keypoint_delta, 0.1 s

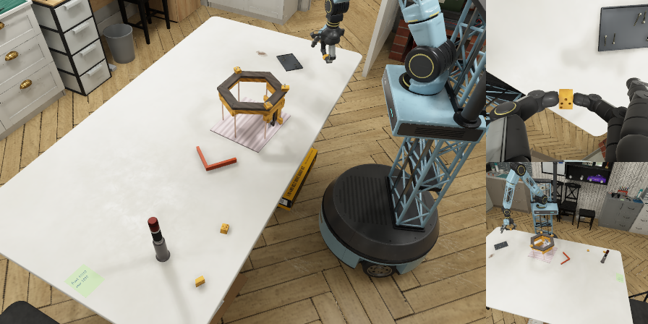R 413 1041 1676, -1 100 6, -18 -6 98, 21, tips 0 -25 158, 30 111 168, 0 19 160, -30 111 168. Base. Camera 1154, 0 73 68, 100 0 0

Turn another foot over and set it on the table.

R479478458501499512494501479t500501500i500500500m500498499r500500500 B500500500
